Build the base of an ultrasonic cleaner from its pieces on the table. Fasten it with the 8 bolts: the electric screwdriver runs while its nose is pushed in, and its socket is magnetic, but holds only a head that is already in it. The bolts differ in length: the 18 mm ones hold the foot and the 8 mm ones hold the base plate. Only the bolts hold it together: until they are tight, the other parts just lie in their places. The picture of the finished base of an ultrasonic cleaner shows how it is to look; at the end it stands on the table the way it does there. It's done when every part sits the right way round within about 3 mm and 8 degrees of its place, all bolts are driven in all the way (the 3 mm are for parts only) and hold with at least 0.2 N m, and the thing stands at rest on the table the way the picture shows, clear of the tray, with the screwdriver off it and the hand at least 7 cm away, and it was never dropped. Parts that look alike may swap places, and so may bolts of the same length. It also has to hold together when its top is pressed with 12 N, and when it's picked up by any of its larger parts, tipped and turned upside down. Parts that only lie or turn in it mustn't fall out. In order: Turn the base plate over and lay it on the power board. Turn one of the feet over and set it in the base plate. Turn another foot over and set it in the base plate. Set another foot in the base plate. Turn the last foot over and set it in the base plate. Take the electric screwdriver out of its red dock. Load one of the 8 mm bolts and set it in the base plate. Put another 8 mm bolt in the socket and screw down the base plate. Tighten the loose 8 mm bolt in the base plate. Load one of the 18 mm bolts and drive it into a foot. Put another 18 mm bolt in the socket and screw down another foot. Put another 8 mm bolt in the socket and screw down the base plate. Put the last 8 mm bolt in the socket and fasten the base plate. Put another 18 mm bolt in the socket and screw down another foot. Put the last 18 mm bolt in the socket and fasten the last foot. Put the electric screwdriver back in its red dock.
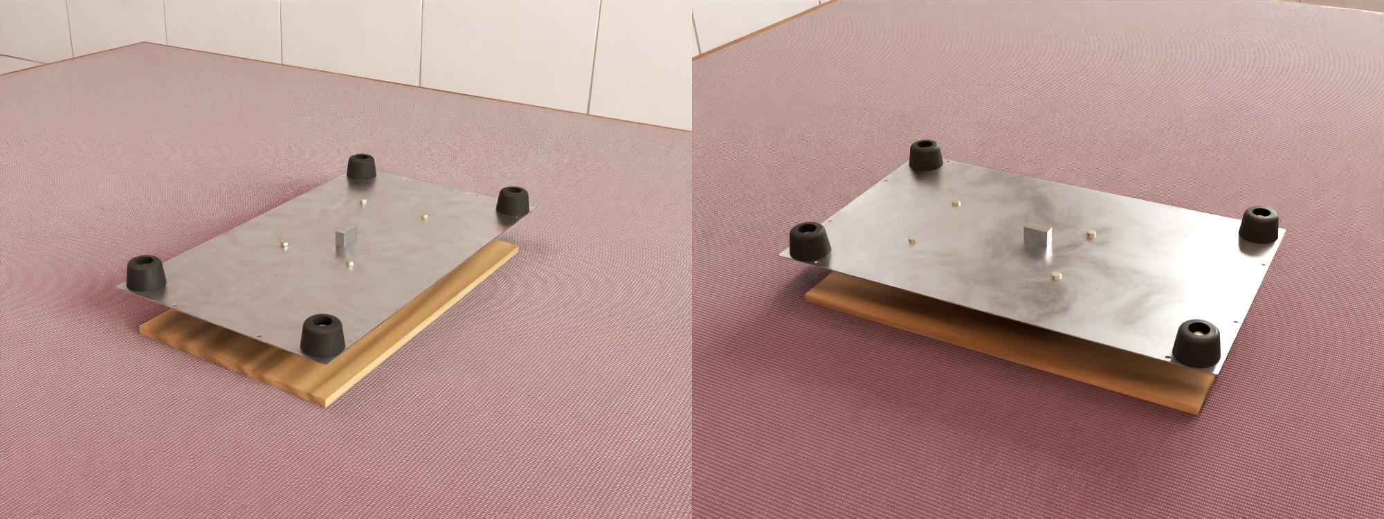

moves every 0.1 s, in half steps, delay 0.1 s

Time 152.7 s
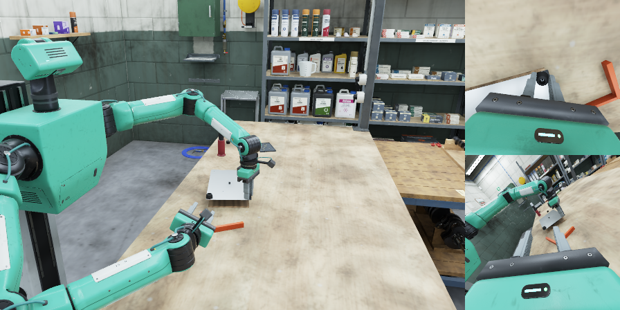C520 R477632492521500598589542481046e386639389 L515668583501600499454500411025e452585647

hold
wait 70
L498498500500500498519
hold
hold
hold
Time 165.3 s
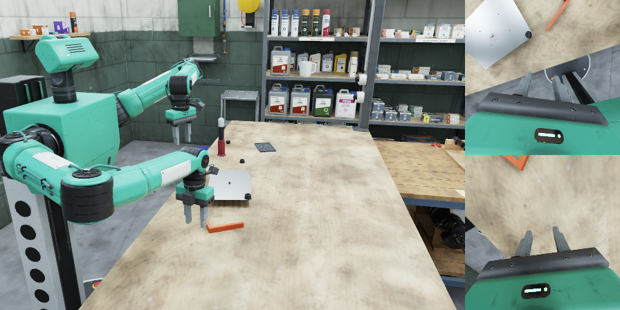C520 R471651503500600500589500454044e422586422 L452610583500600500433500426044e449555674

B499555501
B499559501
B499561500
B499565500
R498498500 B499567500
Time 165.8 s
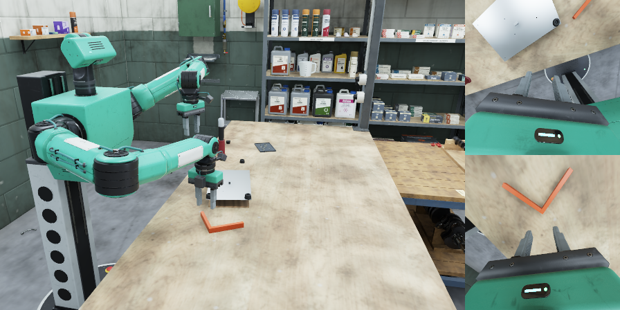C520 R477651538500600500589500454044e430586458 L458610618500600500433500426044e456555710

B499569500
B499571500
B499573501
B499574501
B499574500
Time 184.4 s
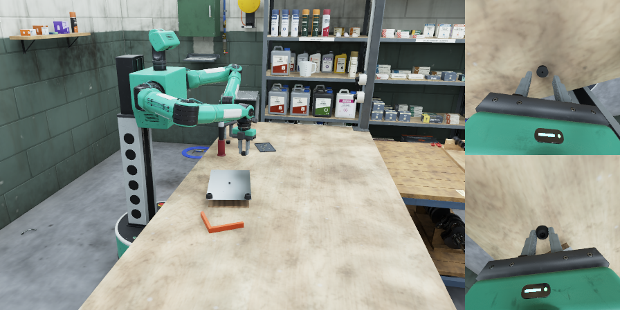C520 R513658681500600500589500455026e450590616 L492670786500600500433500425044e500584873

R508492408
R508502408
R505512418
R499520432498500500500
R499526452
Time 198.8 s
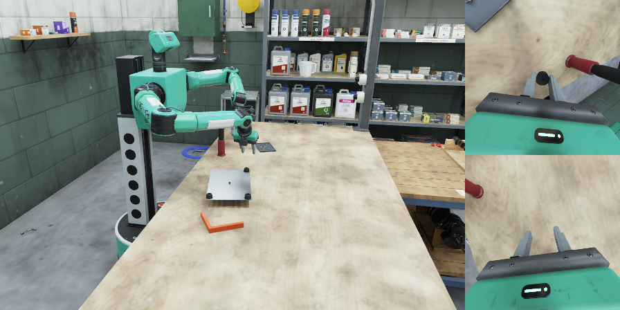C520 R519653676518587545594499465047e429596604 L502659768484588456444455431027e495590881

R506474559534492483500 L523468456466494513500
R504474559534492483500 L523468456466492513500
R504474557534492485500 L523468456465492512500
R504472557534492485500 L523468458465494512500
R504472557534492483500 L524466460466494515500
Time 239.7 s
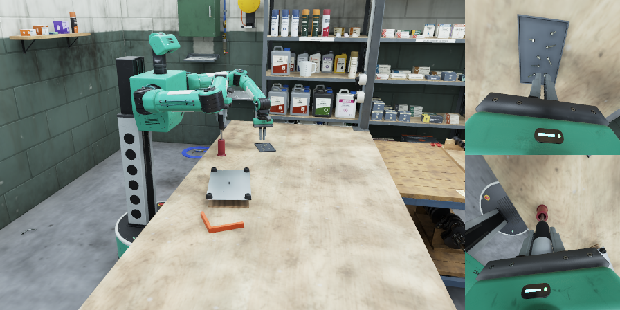C520 R484629735500600500589500455031e475582643 L543670774501600499400501493007e509589857

R503450474500506500500 L490508517500532502500
R509456455500510500500 L493512513500528500500
R511466433500516500500 L493518509502522500500
R513472415500522500500 L493520505500514500500
R514476405500524500500 L496518502500506500500
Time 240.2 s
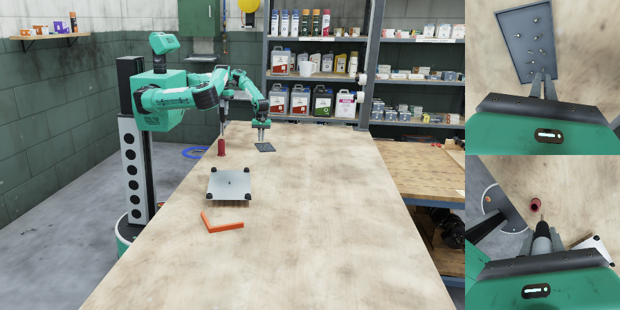C520 R486618724500600500585500447031e469576636 L541673778500600500402500519007e507590861

R515478401500524500500 L498514502
R519478401500524500500 L498506500
R520480402498524500500e435502445
R520480402498524500500 L498498500
R520480402498524498500
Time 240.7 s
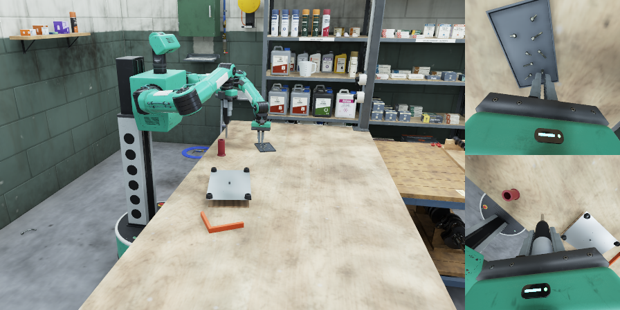C520 R492613697500600500570500429031e452578618 L541676778500600500402500520007e507592861

R520482402500524498500
R522480402500524500500
R524480402498524500500e454500475
R527478400498524500500e452482479
R525478400498524500500
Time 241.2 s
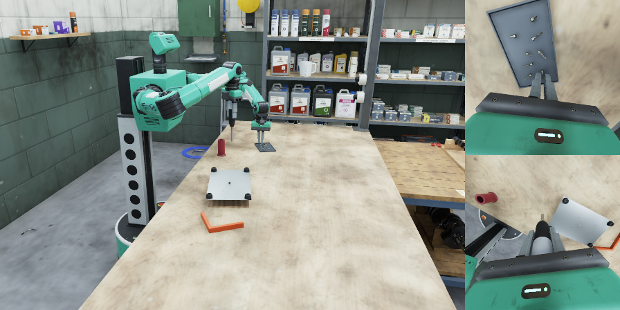C520 R499608670500600500553500415031e436579608 L541676778500600500402500520007e507592861

R520478404500524500500e465492486
R517482415500522500500
R516484427498520498500
R512486447498516498500
R506490464498510500500
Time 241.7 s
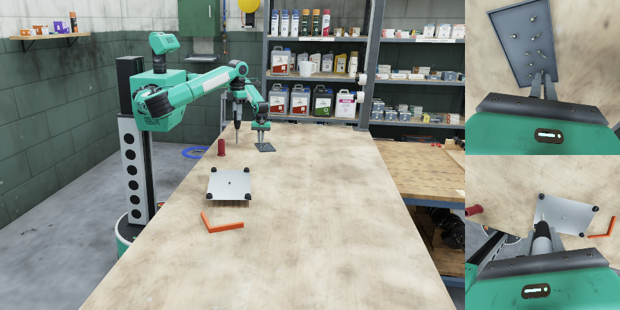C520 R504604647500600500534500406031e427577604 L541676778500600500402500520007e507592861

R500492484
hold
hold
hold
hold
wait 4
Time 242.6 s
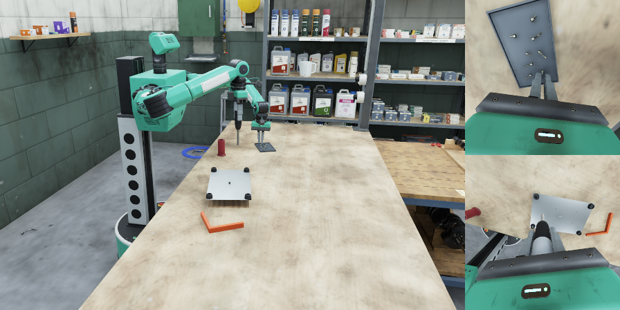C520 R505603643500600499532500405031e425577604 L541676778500600500402500520007e507592861

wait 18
L498502502
L500506502
L500508502
L500510502
L500508502
L502504502
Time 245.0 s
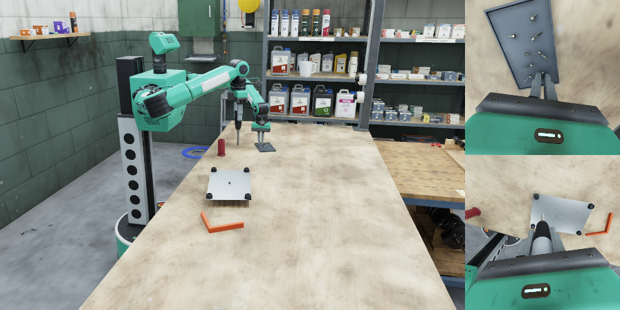C520 R505603643500600499532500405031e425577604 L541678778500600500402500520007e508593860

hold
L500502502500500500503
L500502502500500500503
L500502502500500500490
hold
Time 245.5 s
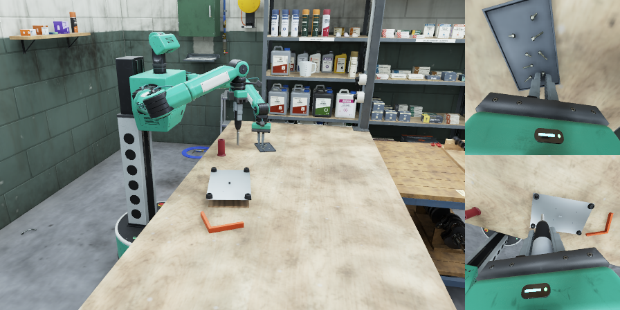C520 R504603643500600500532500405031e425577604 L542678778500600500402500520010e508593860

hold
hold
hold
hold
R500496502
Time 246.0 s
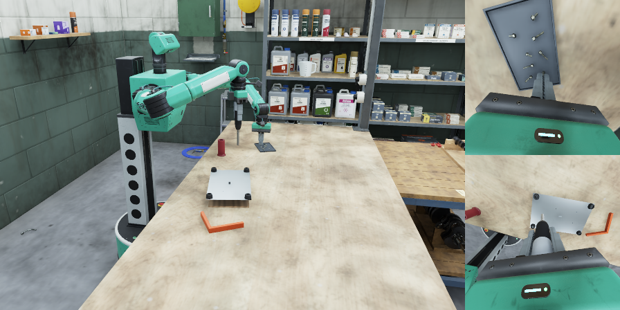C520 R505603643500600500532500405031e426577604 L542678778500600500402500520002e508593860

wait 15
L498500502
R500498504 L498494502
R499500506 L498486502
R501498512 L497474492496500500500
R500496518 L492466477492502501500
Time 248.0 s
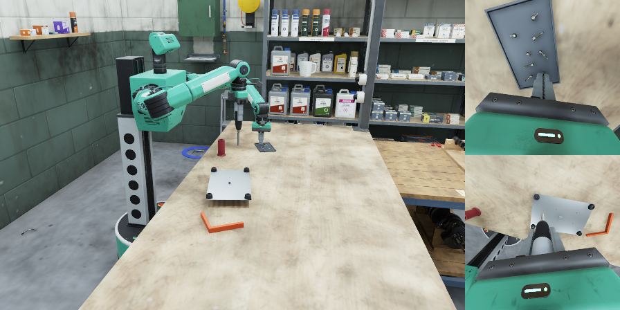C520 R505604644500600500532500405031e426577604 L542676778500600499402500520002e507592860

R502496522 L487464456485502504500
R503498524 L480468438477502508500e508500485
R505498525 L477472417471504509500
R505498525 L474474405469504509500
R506500523 L471478398467504511500
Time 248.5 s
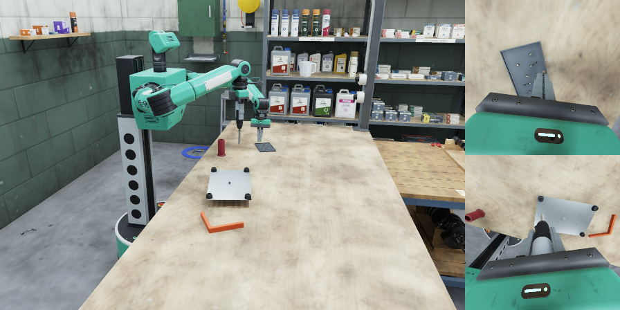C520 R506604650500600499531499405031e429576605 L538668762494598481403498523002e509592858

R508498523 L471478396465504510500
R507496525 L471478394465504510500
R507496525 L475476397465504508500e512532461
R507496525e523500512 L474474401465504510500
R505496525 L474474403465504510500
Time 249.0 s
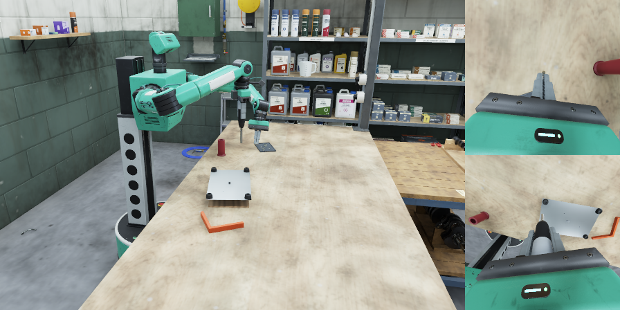C520 R509605656500600499531500405031e434576608 L530662731483585450404497528002e512602847

R505494525500500500500 L474472403465502510500
R504502523 L468480404465502510500
R506498523 L470478402465504508500
R505496525 L470476402467504509500
R505496527 L472470403467504511500
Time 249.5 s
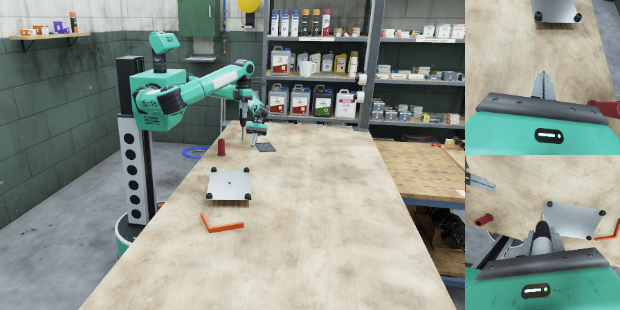C520 R511605661499600499531500405031e437575610 L524657707475566429405498532002e513612837

R505498525500500502500 L472468405465504510500
R505500525 L472468403465504510500
R505502525 L474468401467502511500
R504506521 L475470411469502509500
R502508516 L478474427473502507500
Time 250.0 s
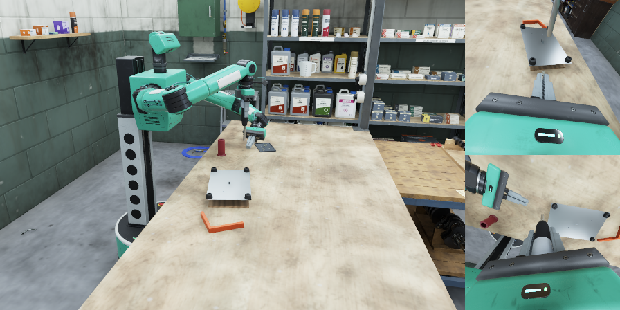C520 R513606667498600499532500405031e442574612 L518649680467539414407499536002e510628819

R501512512 L483482450481502506500
R499514508 L487490468488500503500
R497510506 L493496487
R498504504 L494498499498500500500
R498500504
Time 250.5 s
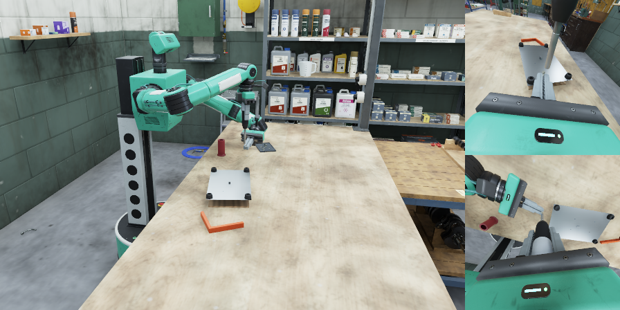C520 R513610669499600499532500405031e443576613 L515646669465526410407500537002e506636808

hold
hold
hold
hold
L498496502
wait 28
R500498502
R504504504
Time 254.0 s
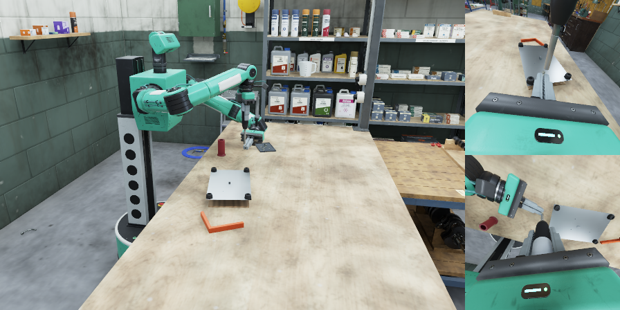C520 R513610669499600499532500405031e443576613 L514646669465526410407500537002e506636808

R504506504
R502504504
R504500502
R506498503
R504498504
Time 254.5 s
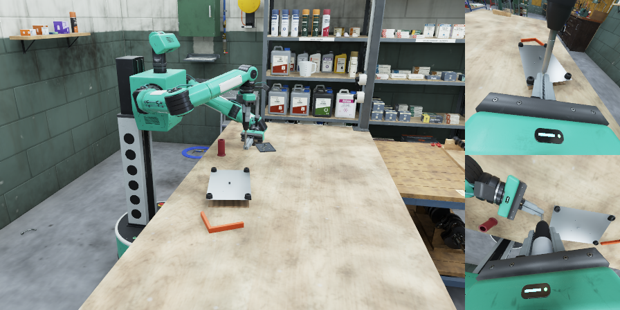C520 R514612669498600499532500405031e444577613 L514646669465526410407500537002e506636808

R495498506
R490498503
R490496497
R497496494
R504496496
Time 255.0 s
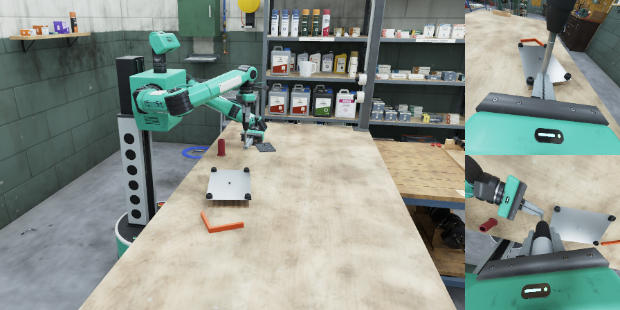C520 R514612669499600500532500405031e444577613 L514646669464526410407500537002e506636808

R508496503e509492507 L502498504
R503494508
R495494508
R492496501
hold
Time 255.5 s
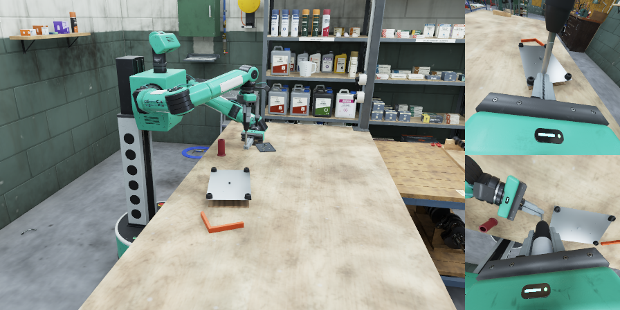C520 R515612670498600499532500405031e444576613 L515646669465526410407500537002e506636808

R500498498
hold
R502498504
hold
R498496504
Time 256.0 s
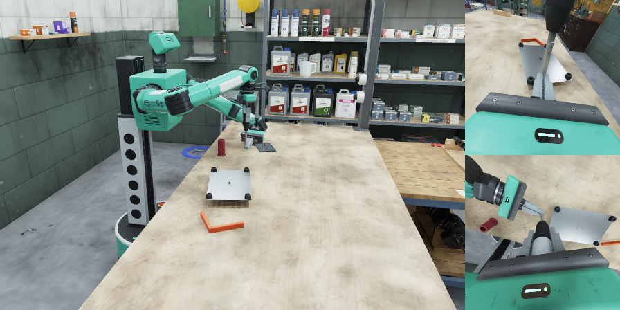C520 R515612669498600500532501405031e444576613 L515646669465526410407500537002e506636808

R496496502
hold
hold
hold
hold
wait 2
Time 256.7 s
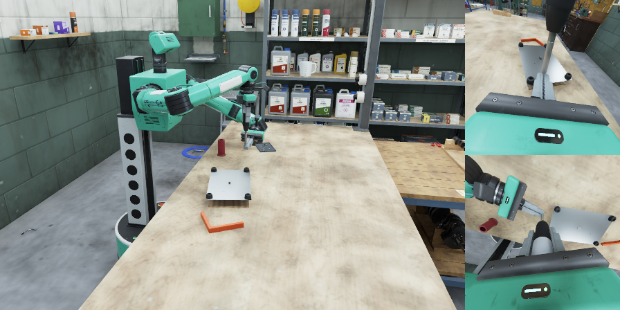C520 R514612669499600500532500405031e444576613 L514646669465526410407500537002e506636808

hold
hold
hold
hold
hold
hold
hold
hold
hold
hold
hold
hold
hold
hold
R498496502
R500494502
hold
hold
hold
hold
R498494502
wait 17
R498494504
hold
hold
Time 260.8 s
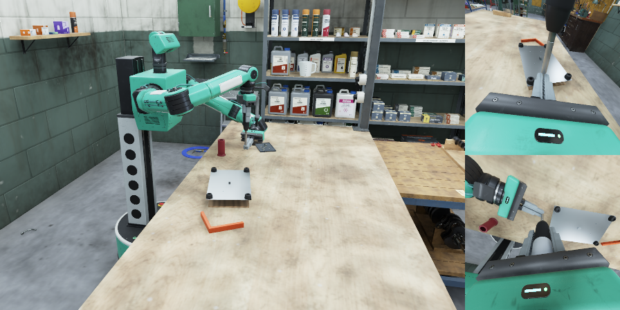C520 R515612669498600500531500405031e444576613 L514646669465526410407500537002e506636808

hold
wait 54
L498500502500500500515
L498500502500500500508
hold
hold
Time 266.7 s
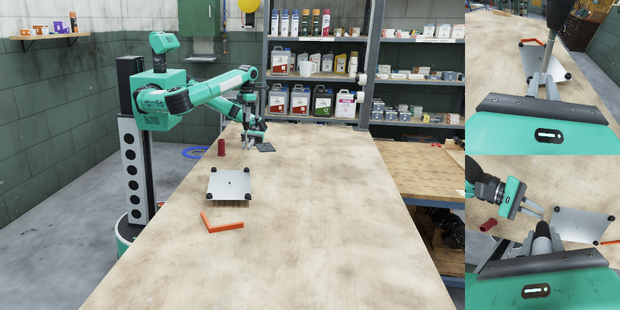C520 R515612669499600499532500405031e444576613 L514646669464526410407500537009e506637808

L497496506
L499496510
R498496502 L504498521500502498500
R496494500 L510500535503504494500
R491496491 L515504548507508491500
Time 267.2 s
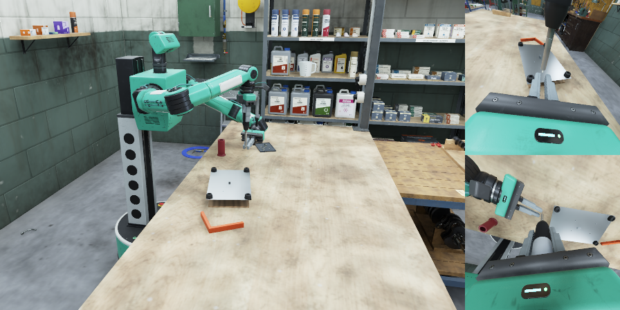C520 R514612669499600499532500405031e444576613 L515646672464527411407501538009e506637809

R482500480 L518508556510514485500
R472508461 L520514560514518479500
R462518440 L524520563517520476500
R455526429 L523522565517522476500
R451528426 L523520567517522476500
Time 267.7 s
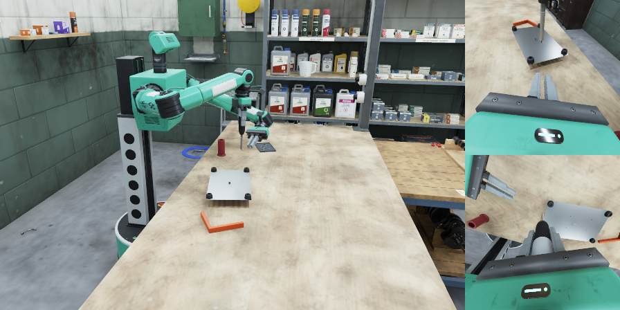C520 R508615658499600499531500405031e436579608 L521650687458543420415511551009e509631817

R450528424 L525518569519522476500
R448528426500500500500 L525518567519522476500
R449526426 L525518563517522476500
R456524425 L527516563517522476500e513462511
R463526434e439512487 L531516566519522474500
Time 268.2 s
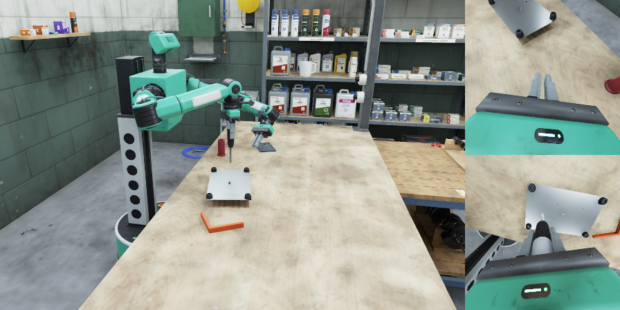C520 R495624637499600500532500405031e415586599 L528656705456565438431519569009e512622823

R469530446500500498500 L533514566519522476500
R476528461 L533512566517522476500
R484528478 L529516565517522476500
R493524491 L529518565519522474500
R496522498 L531516568519522474500
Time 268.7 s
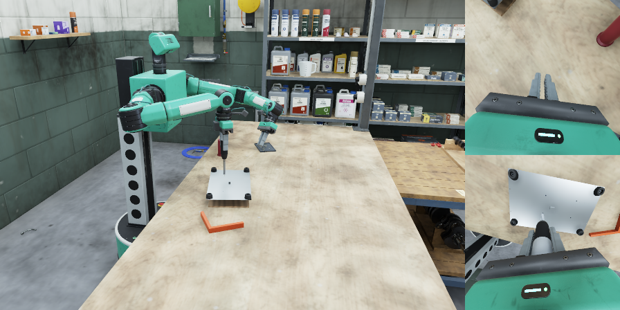C520 R489633626500600500532500405031e402589597 L536661722462583459451520585009e514613828

R498516502 L533512566517522476500
R498508504 L533514564517522476500
R498502504 L533516564519522476500
R498498502 L533518566519522474500
L533516568517520474500
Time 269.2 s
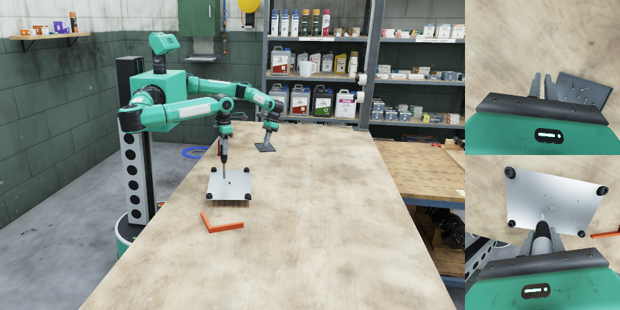C520 R489637625500600500532500405031e401590597 L547666741479596482476513596009e515606833

L533514570517520476500e497476524
L531518568516520478500
L528520557514518479500
L521524545512514483500
L515524530507510489500
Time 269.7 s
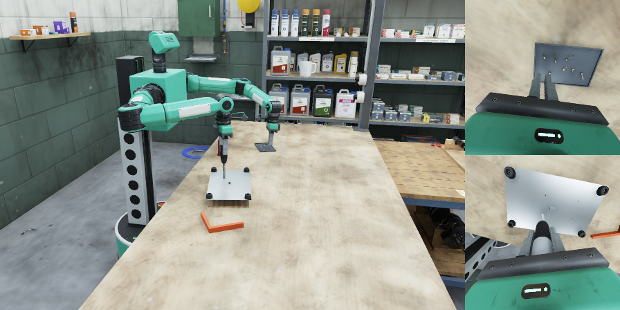C520 R489637625500600500532500405031e401589597 L554671755495600497493503600009e514602839

L506522519505506492500
L501518508
L500510502
hold
L498498502
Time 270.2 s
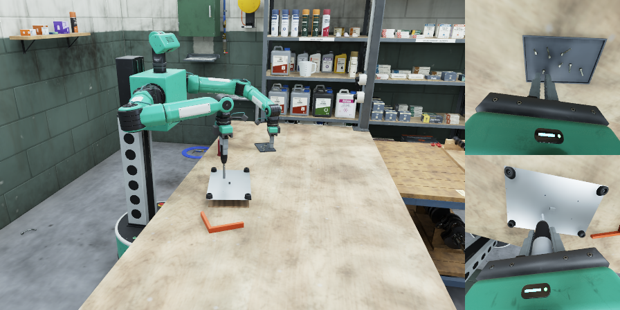C520 R489636625500600500532500405031e401589597 L556676758499600500497500600009e514603840

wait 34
R498498504
R498500504
R498500504
R500500502
hold
